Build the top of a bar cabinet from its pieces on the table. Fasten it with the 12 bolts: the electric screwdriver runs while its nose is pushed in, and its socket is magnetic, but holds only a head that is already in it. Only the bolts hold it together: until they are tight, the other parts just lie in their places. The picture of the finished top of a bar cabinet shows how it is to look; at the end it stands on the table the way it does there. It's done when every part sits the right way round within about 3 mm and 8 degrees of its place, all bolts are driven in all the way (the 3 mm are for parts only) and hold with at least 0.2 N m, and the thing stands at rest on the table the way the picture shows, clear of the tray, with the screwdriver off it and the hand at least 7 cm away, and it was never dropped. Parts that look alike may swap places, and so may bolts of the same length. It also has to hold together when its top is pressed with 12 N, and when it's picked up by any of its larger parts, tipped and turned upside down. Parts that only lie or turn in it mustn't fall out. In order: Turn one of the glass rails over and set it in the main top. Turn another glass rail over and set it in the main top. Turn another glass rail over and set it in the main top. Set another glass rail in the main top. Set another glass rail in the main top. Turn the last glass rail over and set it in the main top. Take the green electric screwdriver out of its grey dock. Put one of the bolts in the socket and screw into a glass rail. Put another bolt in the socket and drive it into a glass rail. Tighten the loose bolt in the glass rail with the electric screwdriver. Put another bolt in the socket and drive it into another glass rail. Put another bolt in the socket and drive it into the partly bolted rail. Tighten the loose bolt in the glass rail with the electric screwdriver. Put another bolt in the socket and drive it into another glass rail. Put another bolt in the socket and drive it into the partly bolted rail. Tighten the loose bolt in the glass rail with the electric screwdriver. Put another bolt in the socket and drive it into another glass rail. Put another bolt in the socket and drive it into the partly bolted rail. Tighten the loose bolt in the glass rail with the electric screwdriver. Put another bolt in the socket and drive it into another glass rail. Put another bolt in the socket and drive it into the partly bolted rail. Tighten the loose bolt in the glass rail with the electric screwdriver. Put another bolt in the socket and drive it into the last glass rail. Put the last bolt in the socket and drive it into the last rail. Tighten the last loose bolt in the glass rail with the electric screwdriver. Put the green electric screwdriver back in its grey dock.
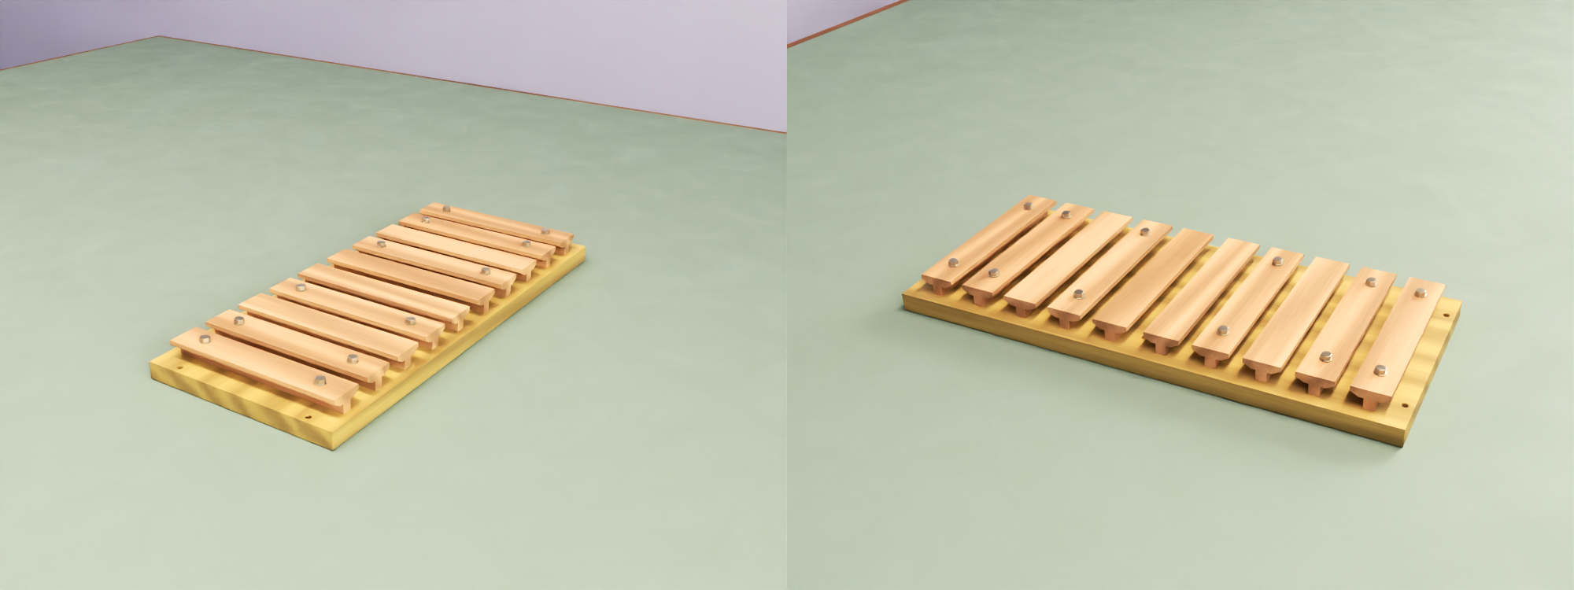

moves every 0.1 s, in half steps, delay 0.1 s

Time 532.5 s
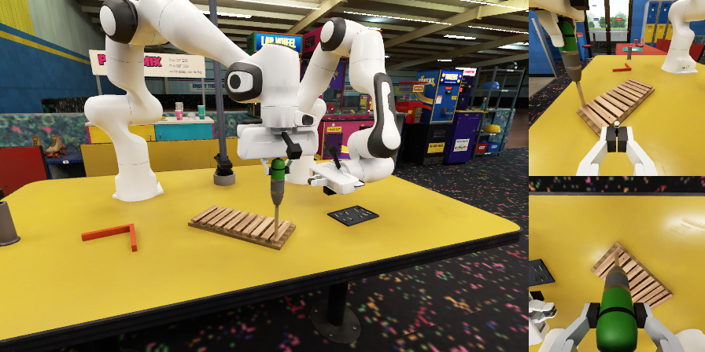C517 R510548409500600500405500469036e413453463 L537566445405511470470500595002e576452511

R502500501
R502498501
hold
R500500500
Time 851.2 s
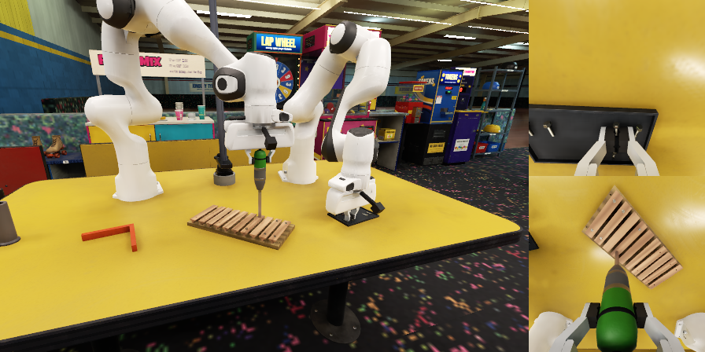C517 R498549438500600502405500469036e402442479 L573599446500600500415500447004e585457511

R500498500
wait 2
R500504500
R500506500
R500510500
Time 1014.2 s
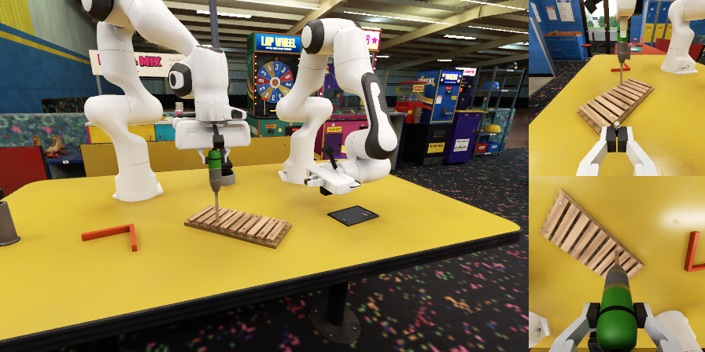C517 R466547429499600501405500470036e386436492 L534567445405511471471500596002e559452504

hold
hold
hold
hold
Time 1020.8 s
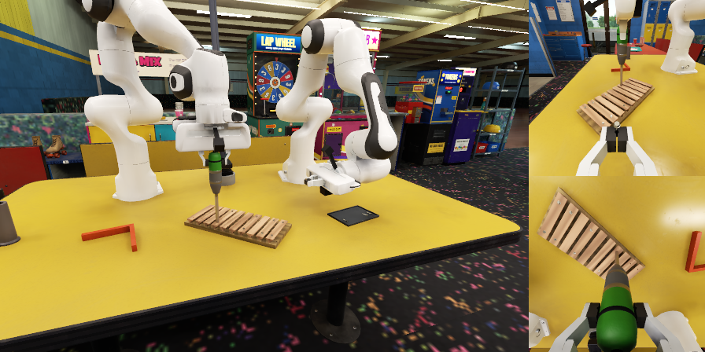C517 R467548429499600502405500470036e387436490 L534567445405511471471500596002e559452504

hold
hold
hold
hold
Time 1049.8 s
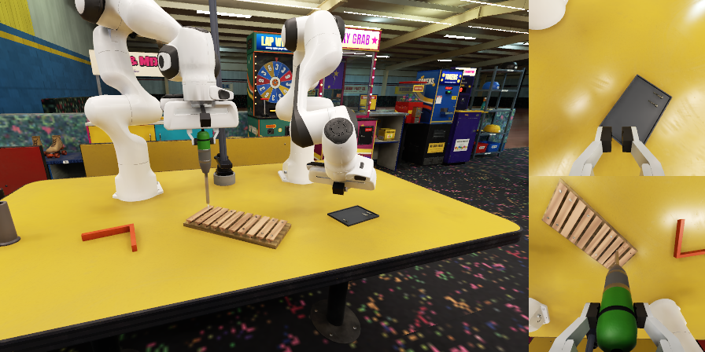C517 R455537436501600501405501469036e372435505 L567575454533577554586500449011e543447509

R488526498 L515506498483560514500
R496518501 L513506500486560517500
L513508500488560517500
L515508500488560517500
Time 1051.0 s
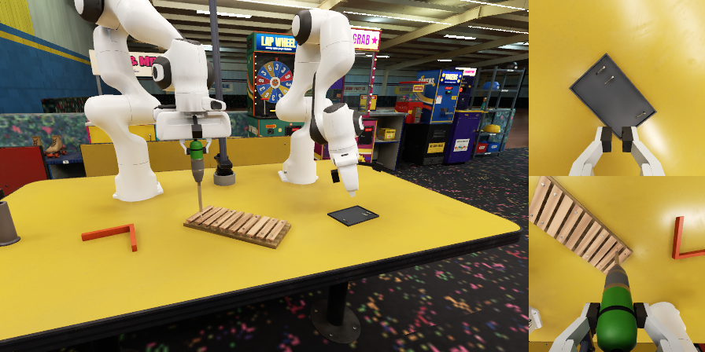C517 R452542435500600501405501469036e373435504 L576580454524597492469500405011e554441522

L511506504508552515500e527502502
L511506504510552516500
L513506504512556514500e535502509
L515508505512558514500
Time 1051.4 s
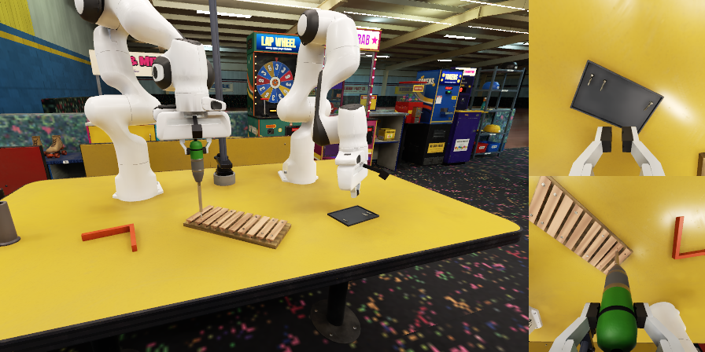C517 R452542435500600501405501469036e373435504 L578581454511599492439500421011e558441522

L528518504511552512500
L536532507512544508500
L537536507509526505500
L530526505
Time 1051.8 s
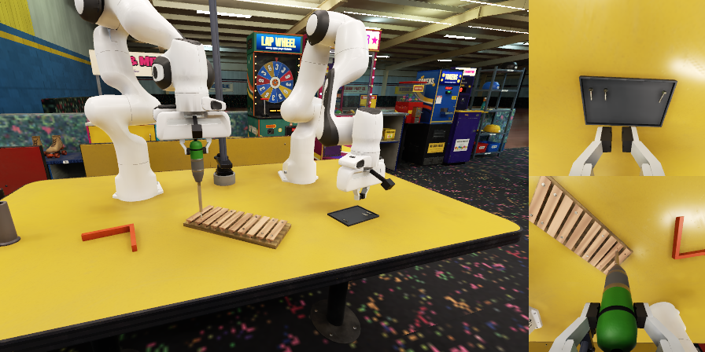C517 R452542435500600501405501469036e373435504 L585586456500600500412500453011e569445520

L518514503
hold
hold
hold
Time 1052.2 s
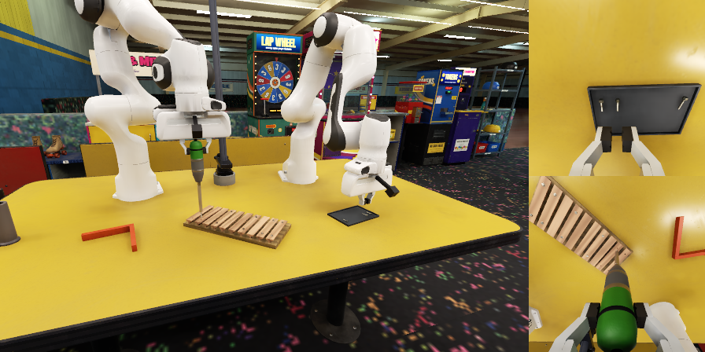C517 R452542435500600501405501469036e373435504 L588589456500600500411500454011e571446519

hold
hold
hold
hold
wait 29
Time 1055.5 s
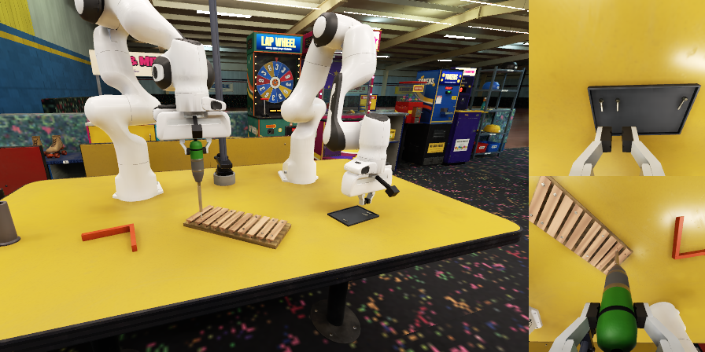C517 R452542435500600501405501469036e373435504 L588589456500600500411500454011e571446519

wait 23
R501498498
R500500494
R501502490
R500504492
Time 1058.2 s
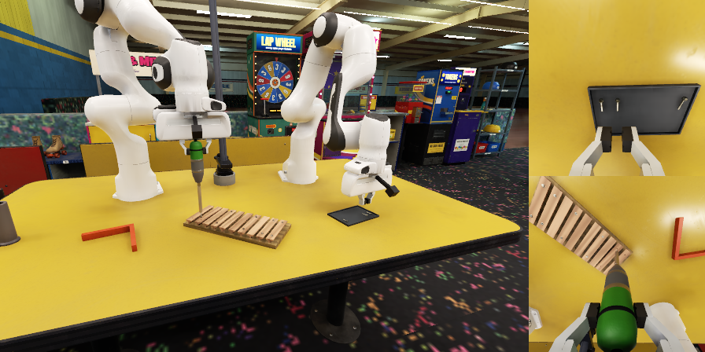C517 R452542435500600501405501469036e373435504 L588589456500600500411500454011e571446519

R501506496
hold
R500502500
hold
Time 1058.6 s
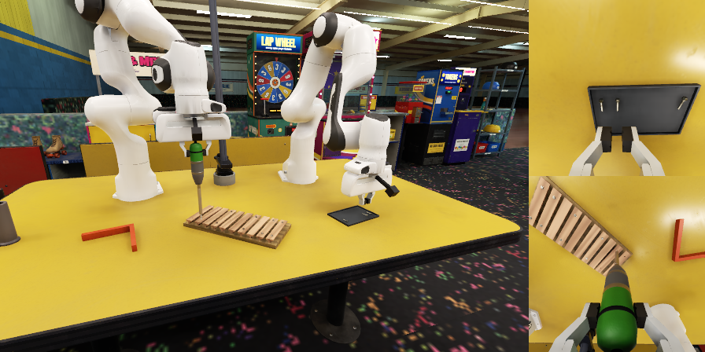C517 R453543434500600501405501469036e374435502 L588589456500600500411500454011e571446519

hold
hold
hold
hold
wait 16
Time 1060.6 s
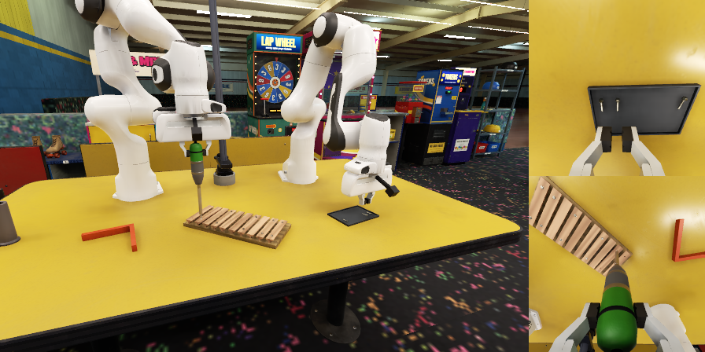C517 R453543434500600501405501469036e374435502 L588589456500600500411500454011e571446519

hold
hold
hold
hold
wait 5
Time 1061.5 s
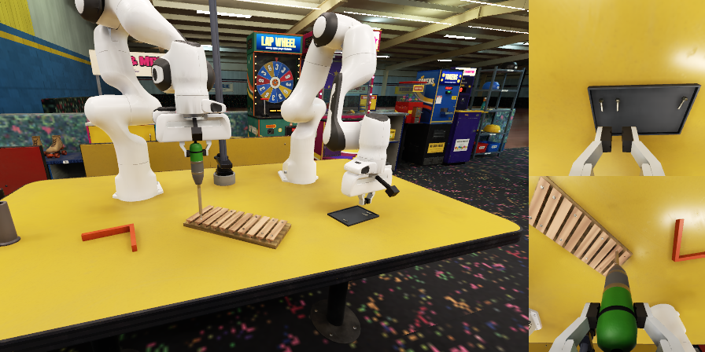C517 R453543434500600501405501469036e374435502 L588589456500600500411500454011e571446519

hold
hold
hold
hold
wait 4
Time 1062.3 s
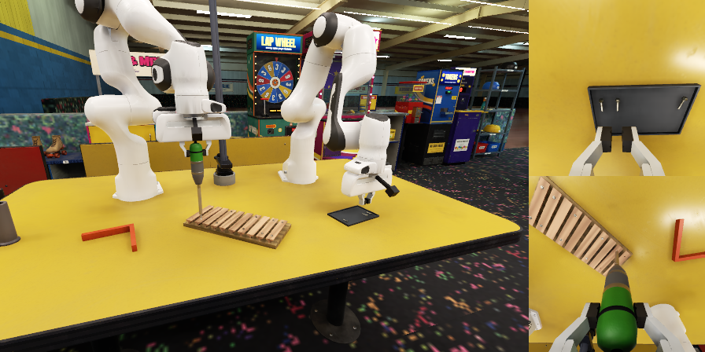C517 R453543434500600501405501469036e374435502 L588589456500600500411500454011e571446519

hold
hold
hold
hold
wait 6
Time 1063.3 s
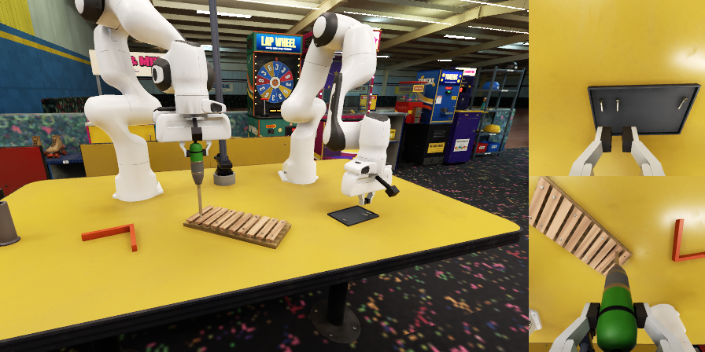C517 R453543434500600501405501469036e374435502 L588589456500600500411500454011e571446519

hold
hold
hold
hold
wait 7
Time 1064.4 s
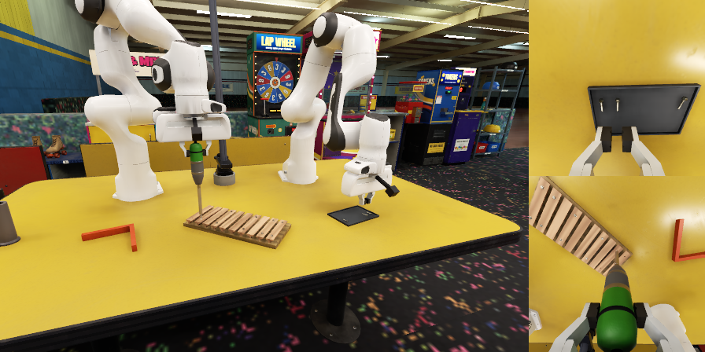C517 R453543434500600501405501469036e374435502 L588589456500600500411500454011e571446519

hold
hold
hold
hold
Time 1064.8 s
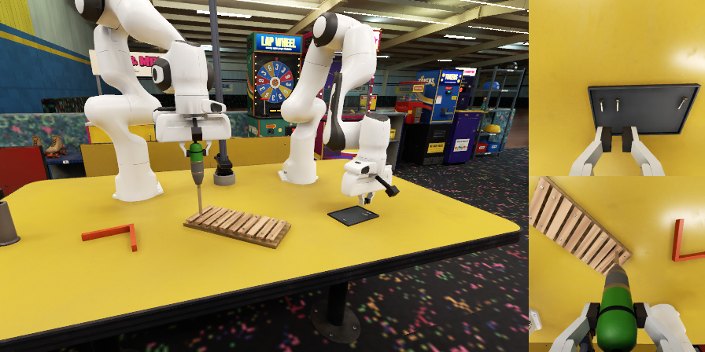C517 R453543434500600501405501469036e374435502 L588589456500600500411500454011e571446519

hold
hold
hold
hold
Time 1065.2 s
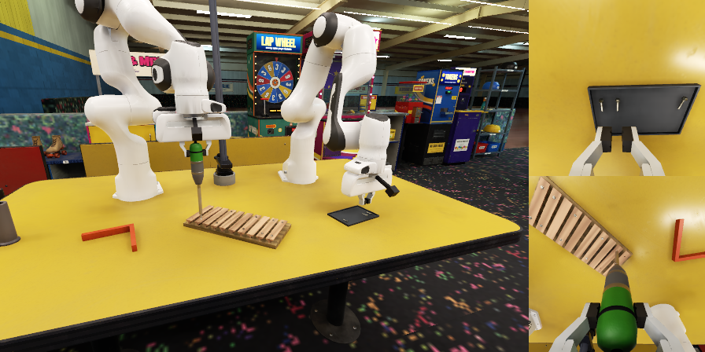C517 R453543434500600501405501469036e374435502 L588589456500600500411500454011e571446519

R499500502
R497500503
R496500505
hold
hold
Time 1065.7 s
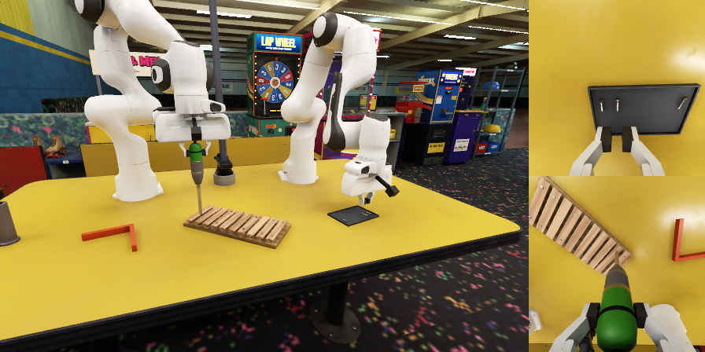C517 R452543434501600501405501469036e374435503 L588589456500600500411500454011e571446519

R503498499
R503500499
hold
R501498498
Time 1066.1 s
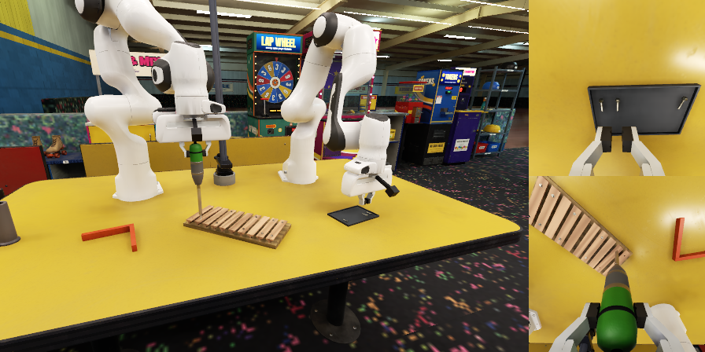C517 R452544434500600501405500469036e374435503 L588589456500600500411500454011e571446519

hold
hold
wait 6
R500502500
R500506500
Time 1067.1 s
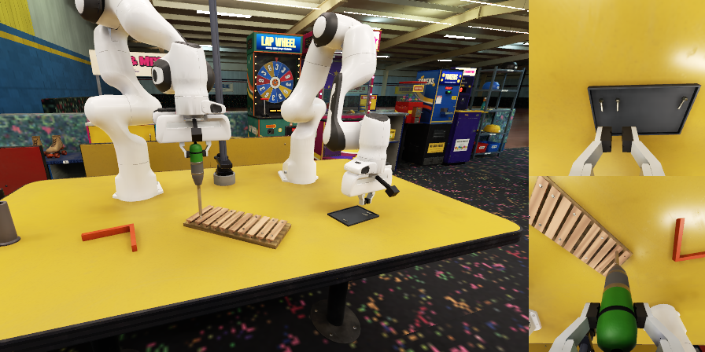C517 R452544434500600501405501469036e374435502 L588589456500600500411500454011e571446519

R498508499
R498506499
R498504499
R498504499
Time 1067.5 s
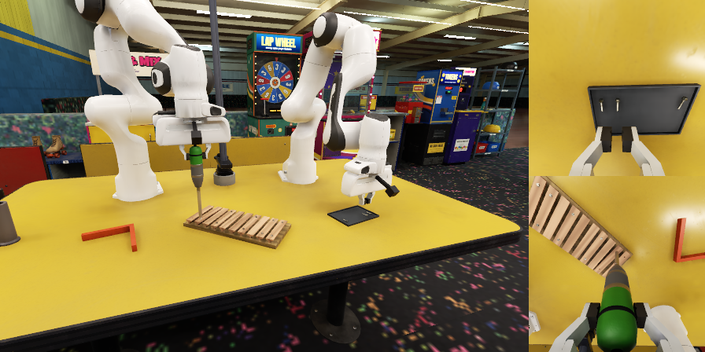C517 R452546434500600501405501469036e375435502 L588589456500600500411500454011e571446519

hold
hold
R500500500
R500500500499500502500
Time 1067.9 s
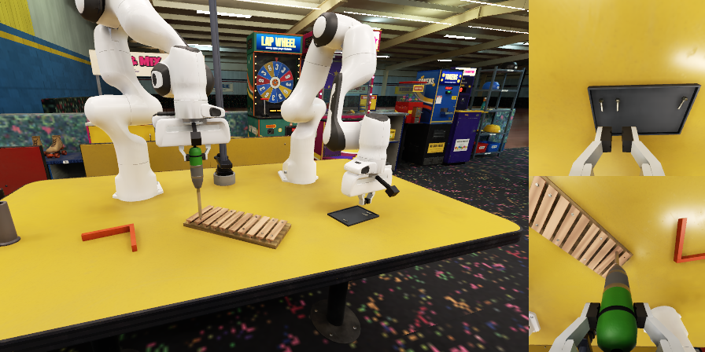C517 R452546434501600501405501469036e375435501 L588589456500600500411500454011e571446519

hold
hold
hold
hold
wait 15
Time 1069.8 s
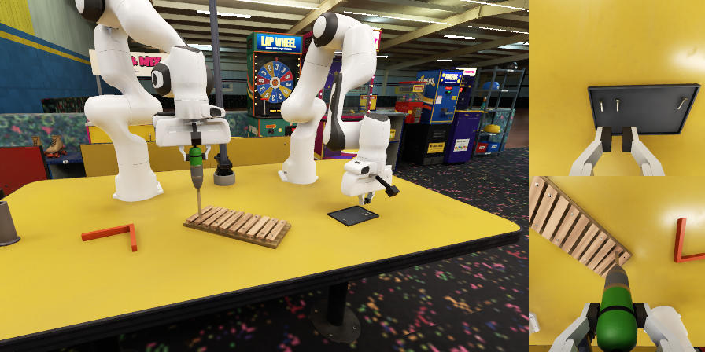C517 R452546434500600501405501469036e375435501 L588589456500600500411500454011e571446519

hold
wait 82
L500504500
R500502500 L498514499
R500504500 L498526499
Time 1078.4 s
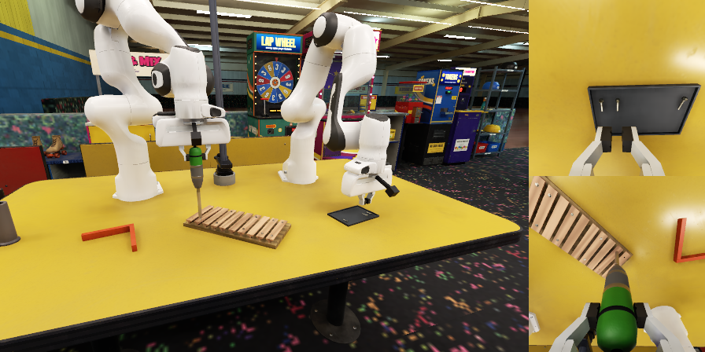C517 R452546434500600501405501469036e375435501 L588589456500600500411500454011e571446519

R500508500 L498534499
R498510499 L501536498
R498512499 L499530497
L501522498
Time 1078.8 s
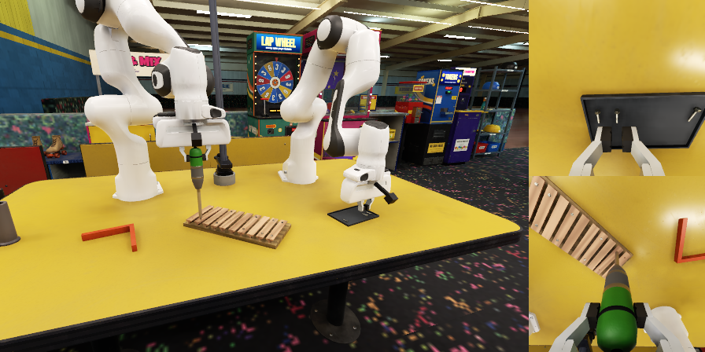C517 R452547434500600501405501469036e376435501 L588596456500600500411500453011e574450513

R497510501 L500510500
R497508501
hold
L500500500500500500496
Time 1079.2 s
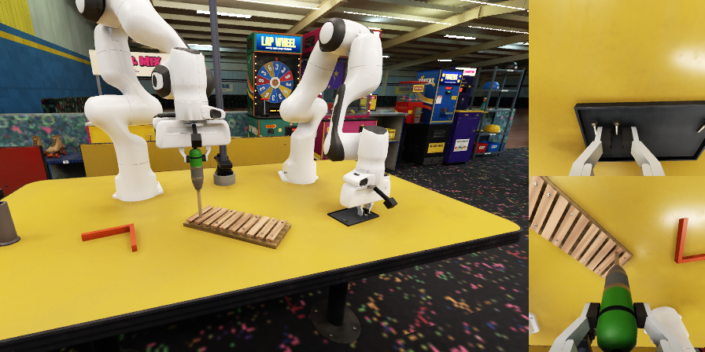C517 R452547434501600501405501469036e376435501 L588598456500600500411500454011e575452511

R500508500
hold
hold
hold
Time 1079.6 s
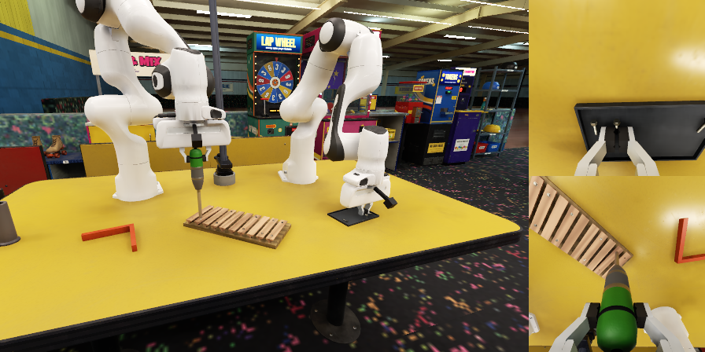C517 R452547434500600501405501469036e376435500 L588598456500600500411500453004e575452511

hold
hold
hold
hold
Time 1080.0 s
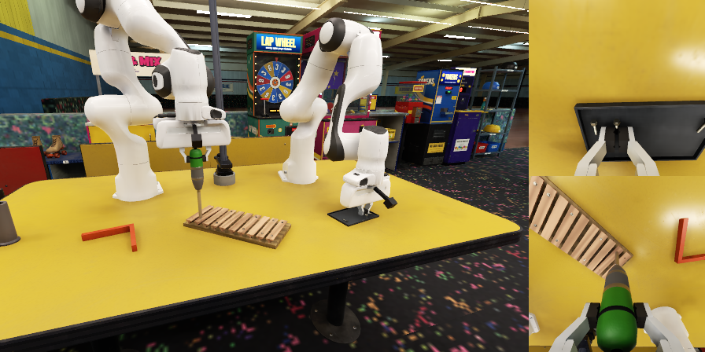C517 R452547434500600501405501469036e376435500 L588598456500600500411500453004e575452511

L499500497
hold
L499500497
L501500498
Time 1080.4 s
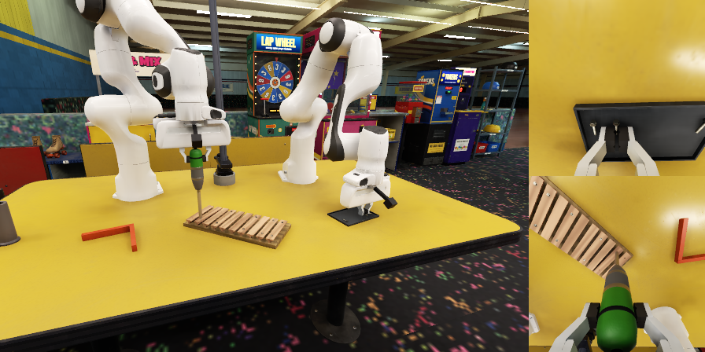C517 R452547434500600501405501469036e376435500 L587598455500600500411500453004e575452511

L501500496
R498508499 L501500496
hold
L501500498
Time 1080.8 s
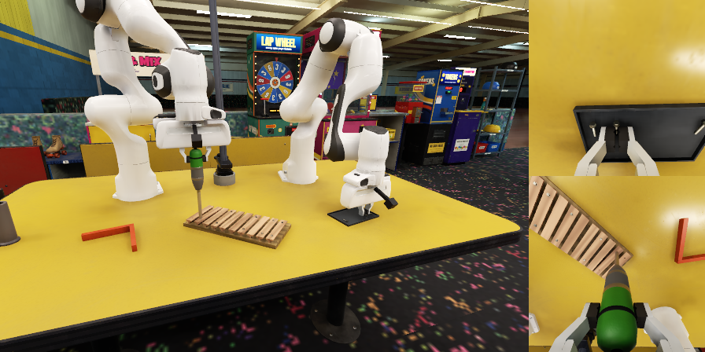C517 R452548434500600501405501469036e376435500 L588598455500600500411500454004e575452511

hold
L502502501
hold
hold
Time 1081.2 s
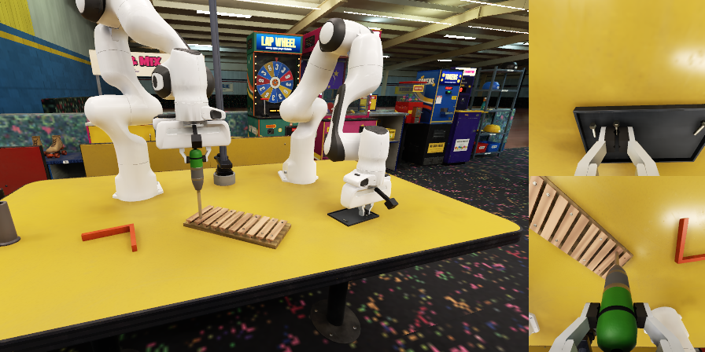C517 R452548434500600501405501469036e376435500 L588599455500600500411500453004e575452511

hold
hold
R500508500
hold
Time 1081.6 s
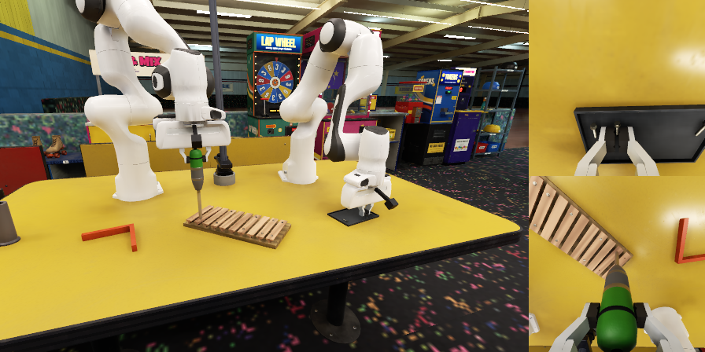C517 R452548434500600501405501469036e376435500 L588599455500600500411500453004e575452511

R497506501
hold
hold
hold
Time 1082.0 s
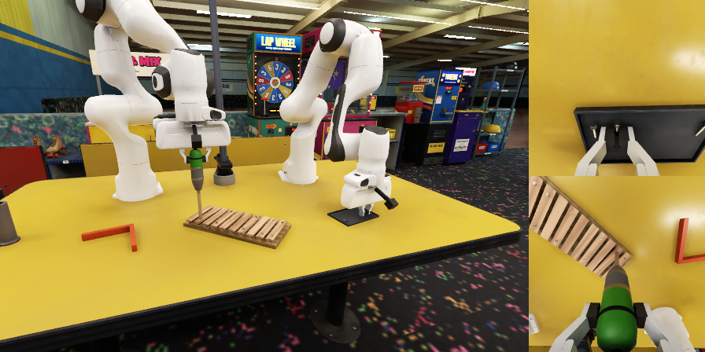C517 R452548434501600501405501469036e376435500 L588599455500600500411500453004e575452511

R500508500
hold
hold
hold
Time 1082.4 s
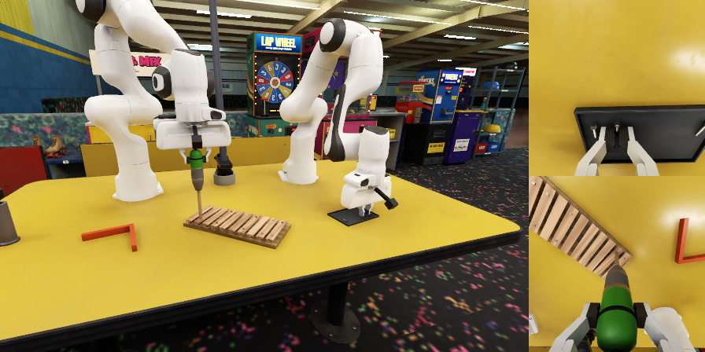C517 R452548434500600501405501469036e377435500 L588599455500600500411500454004e575452511

hold
R499508502
hold
hold
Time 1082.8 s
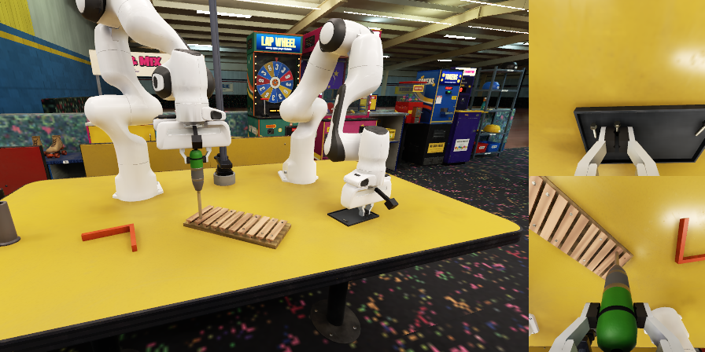C517 R452548434500600501405500469036e377435500 L588599455500600500411500453004e575452511

R499504502
R499500502
R497498501
R497498501
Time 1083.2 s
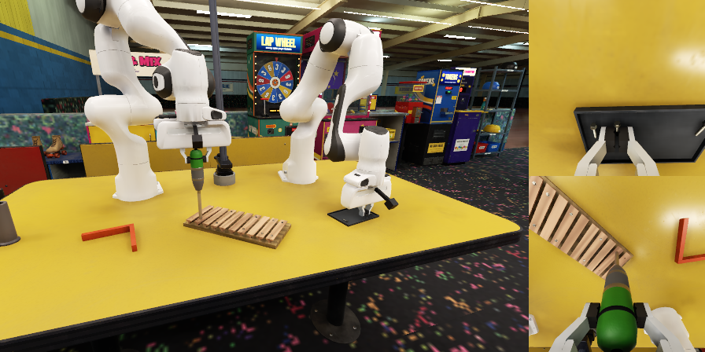C517 R452548434500600501405500469036e376435500 L588599455500600500411500453004e575452511

hold
hold
hold
hold
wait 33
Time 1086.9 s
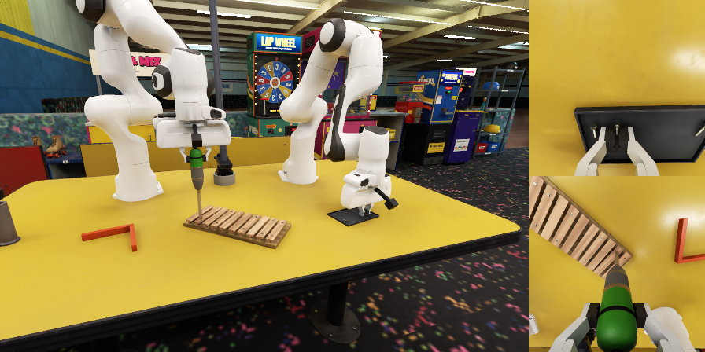C517 R452547434500600501405501469036e376435501 L588599455500600500411500453004e575452511

hold
hold
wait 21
L500502500
hold
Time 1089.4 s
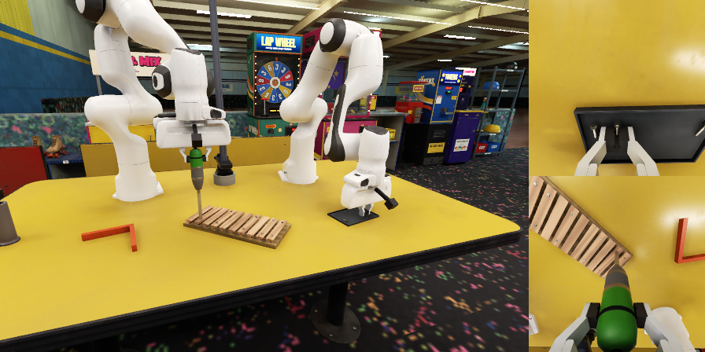C517 R452547434500600501405501469036e376435501 L588599455500600500411500453004e575452511

L500504500
L500502500
R500498500500500500500 L500500500
hold
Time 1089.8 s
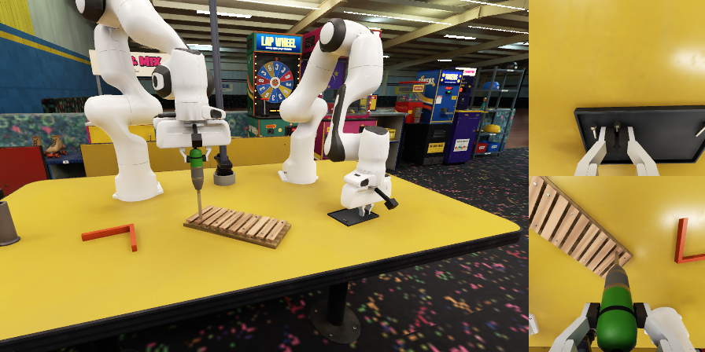C517 R452547434500600500405501469036e376435501 L588599455500600500411500453004e575452510

hold
hold
hold
hold
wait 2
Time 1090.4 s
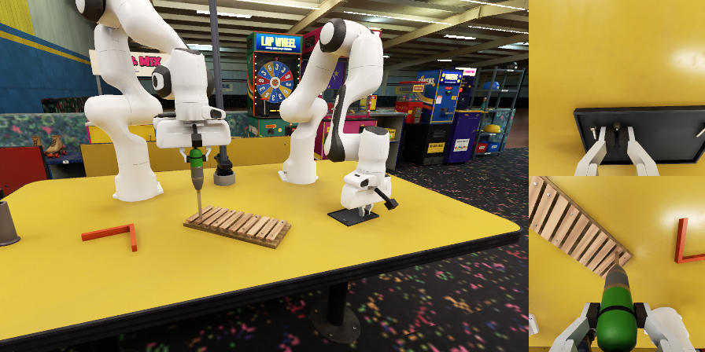C517 R452547434500600501405501469036e376435501 L588599455500600500411500453004e575453510

hold
hold
hold
hold
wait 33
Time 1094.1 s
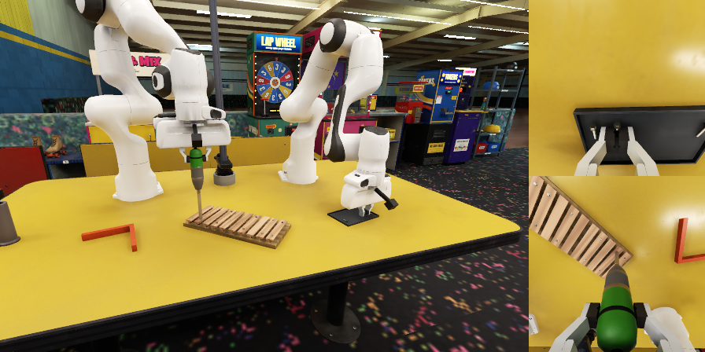C517 R452547434500600501405501469036e376435501 L588599455500600500411500453004e575453510

hold
hold
hold
hold
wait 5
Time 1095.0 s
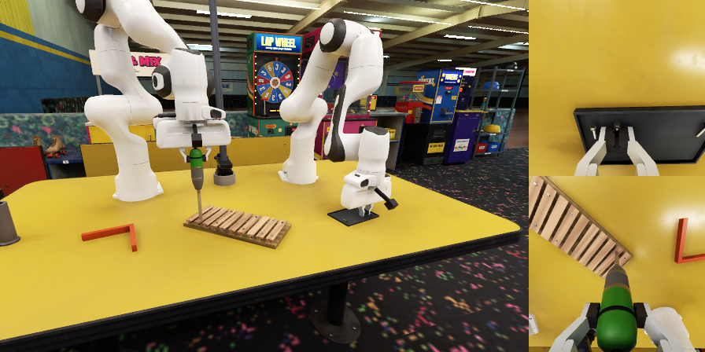C517 R452547434500600501405501469036e376435501 L588599455500600500411500453004e575453510

hold
hold
hold
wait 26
Le520504510
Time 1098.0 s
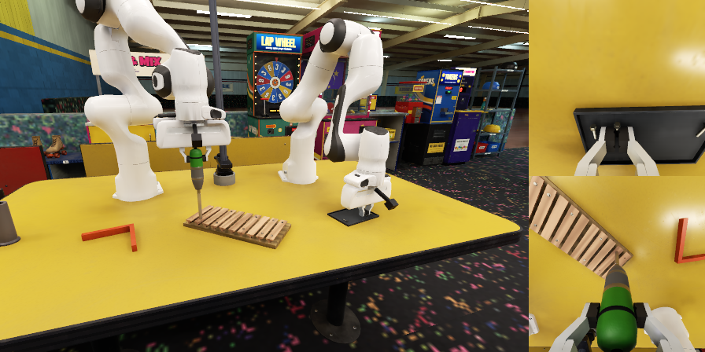C517 R452547434500600501405501469036e376435501 L588599455500600500411500453004e575453510

Le535506517
Le542508521
Le543510524
Le544512526
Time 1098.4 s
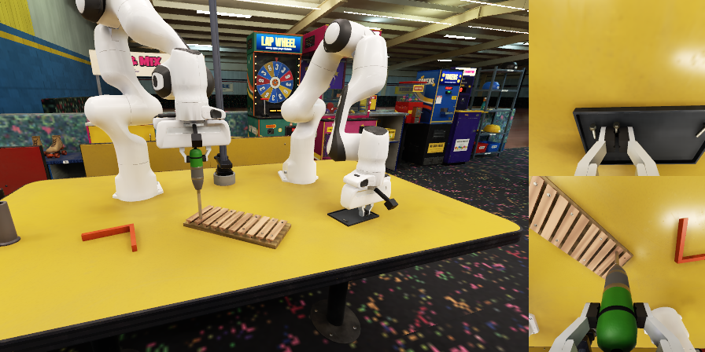C517 R452547434500600501405501469036e376435501 L588599455500600500411500454004e581453513

Le546514529
Le549516532
Le552520535
L500500500499500502495e541518529
